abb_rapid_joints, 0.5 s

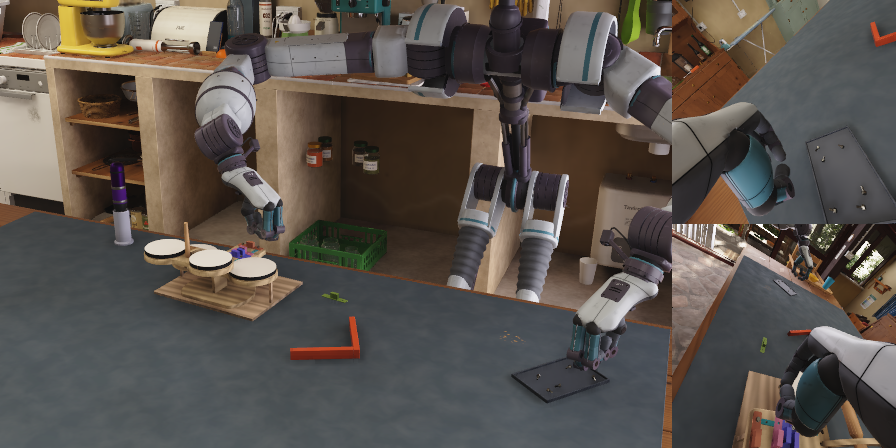R joints 102 77 -88 104 115 -52 -57, 629 -383 867, 1 2 -100, 34 94 2, 0, tips 24 50 132, 28 65 135, 9 55 85. L joints 71 59 -47 96 66 -56 3, 781 362 831, 0 0 -100, -91 42 0, 0, tips 24 -44 134, 27 -72 136, 9 -54 93. Torso joints 423. Base. Camera 2017 472 1547, -84 -41 -37, -44 90 0
T_ROB_R: MoveAbsJ [102.3,77.2,-87.9,104.1,115.3,-52.3,-56.9], vmax, fine, tool0;
T_ROB_R: g_MoveTo 0.0;
T_ROB_R: Set_thumb [24.1,49.7,132.5];
T_ROB_R: Set_index [27.8,65.3,134.8];
T_ROB_R: Set_middle [8.9,54.7,84.7];
T_ROB_L: MoveAbsJ [71.5,58.5,-46.5,95.8,66.0,-56.2,3.0], vmax, fine, tool0;
T_ROB_L: g_MoveTo 0.0;
T_ROB_L: Set_thumb [24.5,-44.2,133.8];
T_ROB_L: Set_index [26.8,-72.2,135.7];
T_ROB_L: Set_middle [8.6,-54.3,92.6];
Set_torso [422.7];
Set_base [0.0,0.0,0.0];

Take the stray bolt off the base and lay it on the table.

T_ROB_R: MoveAbsJ [105.6,71.8,-90.6,111.9,98.5,-44.8,-27.9], vmax, fine, tool0;
T_ROB_R: Set_thumb [24.4,50.9,131.9];
T_ROB_R: Set_index [27.8,64.2,134.0];
T_ROB_R: Set_middle [8.9,54.7,84.6];
T_ROB_L: MoveAbsJ [71.6,58.5,-46.5,95.8,66.1,-56.2,3.0], vmax, fine, tool0;
T_ROB_L: Set_thumb [24.4,-44.3,133.8];
T_ROB_L: Set_middle [8.5,-54.4,92.6];
Set_torso [421.1];
Set_base [-0.2,0.0,0.0];
